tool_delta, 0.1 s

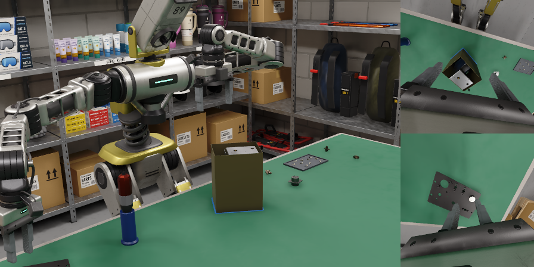R -426 559 948, -6 100 -2, -45 -4 -89, 36. L 32 350 1432, 0 100 0, 75 0 66, 110. Base. Camera 1420, -1 30 95, 100 4 0

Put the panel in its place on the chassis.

R484512515499500517500 L500500500 B500500500
